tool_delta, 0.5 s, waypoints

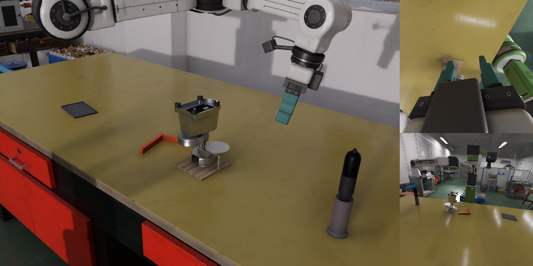R 202 329 811, -22 97 6, -35 -2 -93, 52. Base. Camera 1346, 1 43 90, 100 -2 0

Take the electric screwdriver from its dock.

R648541467504525515500
